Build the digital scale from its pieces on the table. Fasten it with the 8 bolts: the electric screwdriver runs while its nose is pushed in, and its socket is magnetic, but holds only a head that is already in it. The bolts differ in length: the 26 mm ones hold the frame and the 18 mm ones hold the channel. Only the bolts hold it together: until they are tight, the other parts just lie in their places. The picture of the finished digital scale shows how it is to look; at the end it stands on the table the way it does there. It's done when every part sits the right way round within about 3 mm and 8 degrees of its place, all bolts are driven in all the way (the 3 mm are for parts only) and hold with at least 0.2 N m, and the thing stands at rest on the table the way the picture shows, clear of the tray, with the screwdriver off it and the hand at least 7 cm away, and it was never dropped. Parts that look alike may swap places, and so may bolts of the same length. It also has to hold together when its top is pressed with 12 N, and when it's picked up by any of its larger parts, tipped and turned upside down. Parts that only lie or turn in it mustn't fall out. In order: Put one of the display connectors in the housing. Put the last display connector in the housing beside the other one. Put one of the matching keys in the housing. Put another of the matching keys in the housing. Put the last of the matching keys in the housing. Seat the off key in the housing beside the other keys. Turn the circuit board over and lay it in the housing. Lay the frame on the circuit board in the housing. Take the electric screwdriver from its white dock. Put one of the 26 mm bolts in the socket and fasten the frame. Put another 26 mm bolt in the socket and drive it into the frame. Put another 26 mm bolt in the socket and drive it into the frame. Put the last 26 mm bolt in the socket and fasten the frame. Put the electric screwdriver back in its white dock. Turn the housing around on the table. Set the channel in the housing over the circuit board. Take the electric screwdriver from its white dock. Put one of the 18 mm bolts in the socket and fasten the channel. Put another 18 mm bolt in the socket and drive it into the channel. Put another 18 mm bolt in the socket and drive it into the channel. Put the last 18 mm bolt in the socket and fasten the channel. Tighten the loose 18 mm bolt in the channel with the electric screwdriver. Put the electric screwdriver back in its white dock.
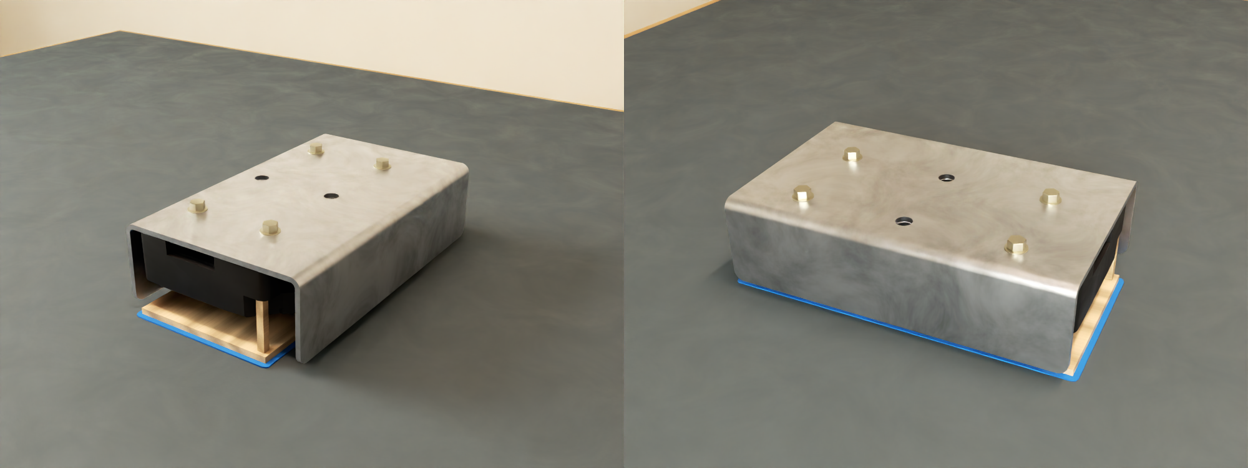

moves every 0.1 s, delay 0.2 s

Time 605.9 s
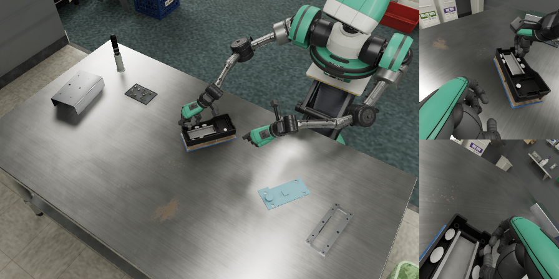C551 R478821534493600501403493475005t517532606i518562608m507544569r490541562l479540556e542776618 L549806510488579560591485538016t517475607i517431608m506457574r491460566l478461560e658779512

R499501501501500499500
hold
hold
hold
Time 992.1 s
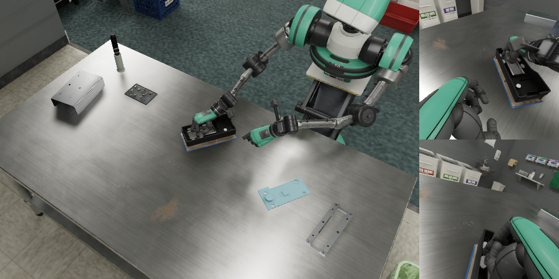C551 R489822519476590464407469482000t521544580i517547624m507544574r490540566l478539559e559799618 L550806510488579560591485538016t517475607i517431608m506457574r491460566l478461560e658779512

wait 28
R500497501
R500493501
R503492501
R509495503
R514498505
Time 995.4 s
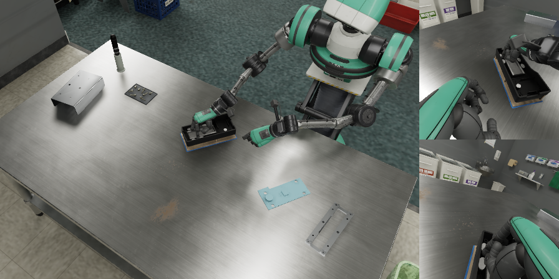C551 R489819519476590464407469482000t521544580i517547624m507544574r490540566l478539559e558799618 L549806510488579560591485538016t517475607i517431608m506457574r491460566l478461560e658779512

R517500505
R516501505
R512503504
R507505502
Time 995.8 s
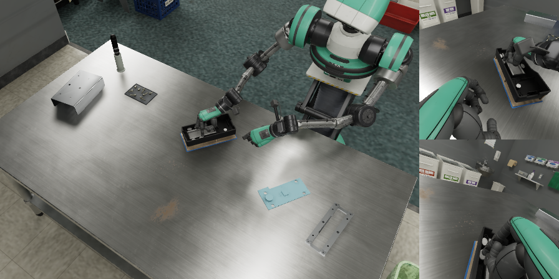C551 R496819521476590464407469482000t521544580i517547624m507544574r490540566l478539559e560801622 L550806510488579560591485538016t517475607i517431608m506457574r491460566l478461560e658779512

R503507500e499500503
R500507500
hold
hold
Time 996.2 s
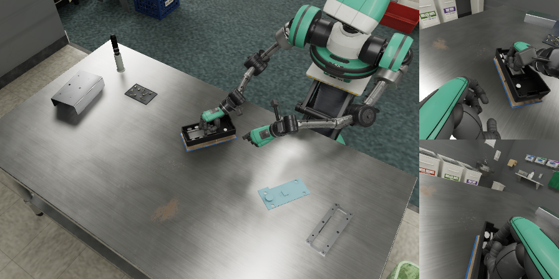C551 R497822522476590464407469482000t521544580i517547624m507544574r490540566l478539560e561802623 L550806510488579560591485538016t517475607i517431608m506457574r491460566l478461560e658779512

hold
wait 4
R499500499
hold
R498499499
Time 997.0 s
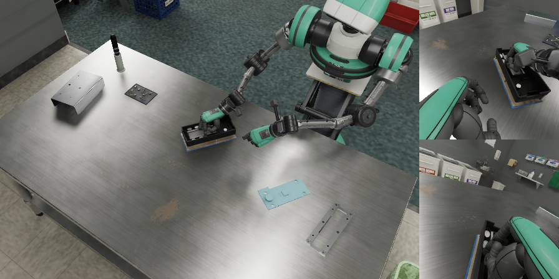C551 R497822522476590464407469482000t521544580i517547624m507544574r490540566l478539560e561802623 L550806510488579560591485538016t517475607i517431608m506457574r491460566l478461560e658779512

hold
hold
hold
Ri500501500
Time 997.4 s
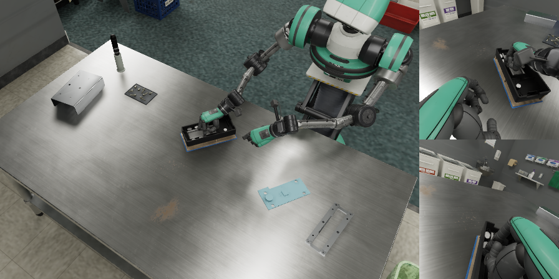C551 R496822521477590464407469482000t521544580i517547624m507544574r490540566l478539559e560801623 L550806510488579560591485538016t517475607i517431608m506457574r491460566l478461560e658779512

hold
hold
Ri500502501
R500499500i500502501
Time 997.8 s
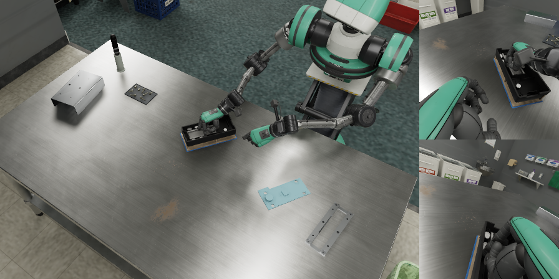C551 R496822521476590464407469482000t521544580i518546624m507544574r490540566l478539559e560801623 L550806510488579560591485538016t517475607i517431608m506457574r491460566l478461560e658779512

R499499499
hold
R500500500i499501500
hold
hold
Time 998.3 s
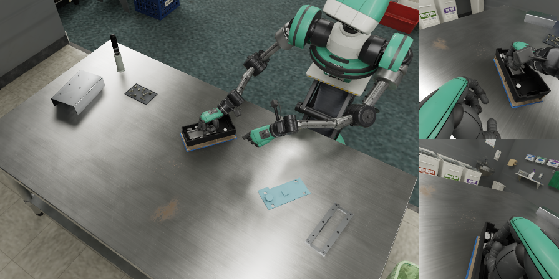C551 R496822521476590464407469482000t521544580i518547624m507544574r490540566l478539560e560801622 L550806510488579560591485538016t517475607i517431608m506457574r491460566l478461560e658779512

hold
Ri500502501
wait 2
R502498501
R504496501i499502501
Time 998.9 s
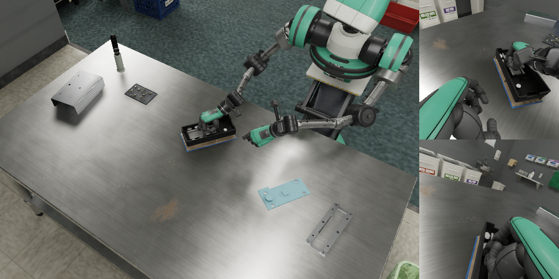C551 R496822521476590464407469482000t521544580i518547624m507544574r490540566l478539559e560801622 L550806510488579560591485538016t517475607i517431608m506457574r491460566l478461560e658779512

R503491501i499501500
R502486501
R500482501
R498482500i500499500
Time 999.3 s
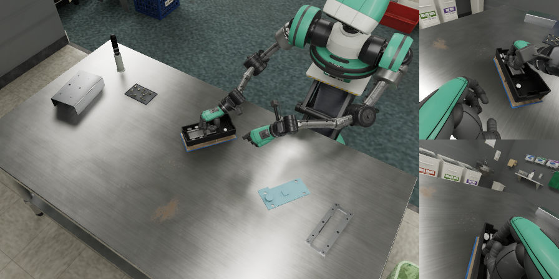C551 R497819522476590464407469482000t521544580i517548624m507544574r490540566l478539559e560801623 L550806510488579560591485538016t517475607i517431608m506457574r491460566l478461560e658779512

R498489500
R500496500i500499500
hold
R500499500i500501500
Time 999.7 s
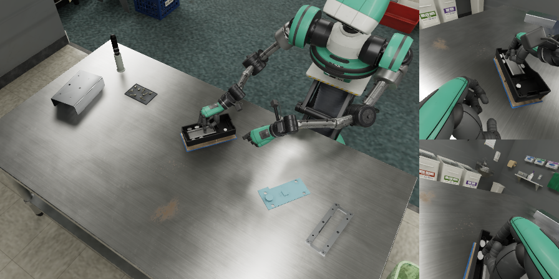C551 R497814522477590464407469482000t521544580i517547624m507544574r490540566l478539559e559800622 L549806510488579560591485538016t517475607i517431608m506457574r491460566l478461560e658779512

hold
hold
Ri500502501
Ri500502501
hold
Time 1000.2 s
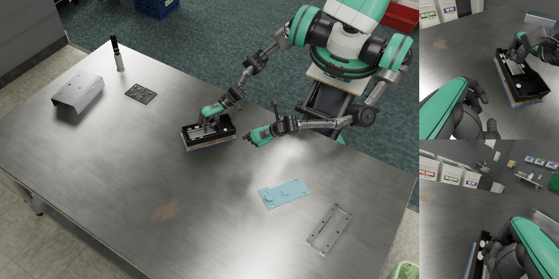C551 R497814522476590464407469482000t521544580i518546624m507544574r490540566l478539559e559800622 L550806510488579560591485538016t517475607i517431608m506457574r491460566l478461560e658779512

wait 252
Rt500501503i499504501m500500501
Rt499498519i499514504m499501514
Rt496480538i501534504m498516537
Rt495456539i503549500m499540546l501500500
Rt495448522i506542497m501554533
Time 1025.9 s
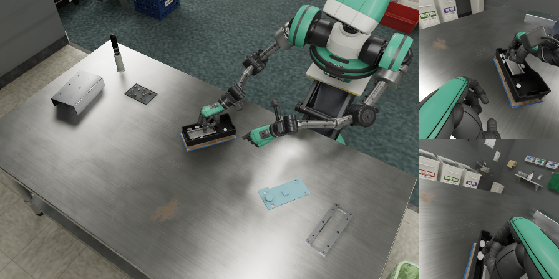C551 R497814522476590464407469482000t521544593i517555627m506543584r490540566l478539559e559800622 L550806510488579560591485538016t517475607i517431608m506457574r491460566l478461560e658779512

Rm502541513
Ri504514496m501521501
Rt500491497m500512500
Rt500493498m500507500
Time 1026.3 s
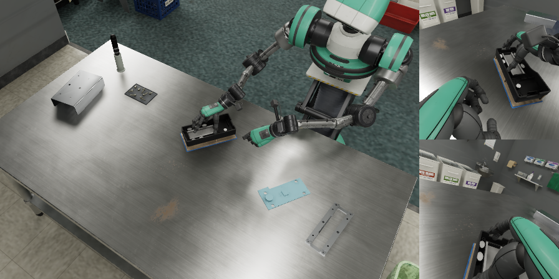C551 R497813522477590464407469482091t515493624i522600626m506598625r490540566l478539559e559800622 L550806510488579560591485538016t517475607i517431608m506457574r491460566l478461560e658779512

Rt500494498
Rt500495499
R501499499502497500500t500504502i500501500 L504500497498500499500
R502494498504493500500t500511503m500497500 L512501491495500496500
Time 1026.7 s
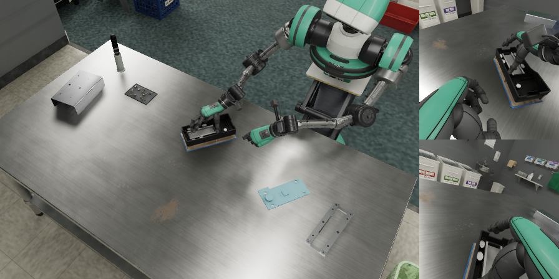C551 R497813522477590464407469482096t515486622i524601626m506606625r490540566l478539560e559800622 L550806510488579560591485538016t517475607i517431608m506457574r491460566l478461560e658779512

R503487496506488500500t500521505i500495501m500492501r500500498l500500498 L521501484491500494500
R505483494508482499500t500528503i499489502m500487501r500500497l501500497 L529502477488499492500
R510481495510479499500t500523502r500500497 L531503470486500492500
R518481498510478499500t500486497i500506498m500504499r500500502l500500502 L528504465486501494500
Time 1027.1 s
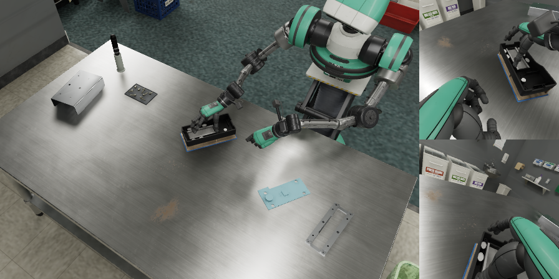C551 R498810520482593468410471467084t515501626i523598626m506600626r490540565l478539558e554796622 L556807505493585552590483540016t517475607i517431608m506457574r491460566l478461560e664779508

R527481501510478498500t498478497i501509498r500500502l500500502 L524506462486501496500t500505500i499495500
R534482504510478498500r500500502 L522507461487502497500t499507501i499493500
R540484507510480498500t500493499r500500501l500500501 L520508459487503499500t499506500
R543486508509482498500 L518508458487503500500
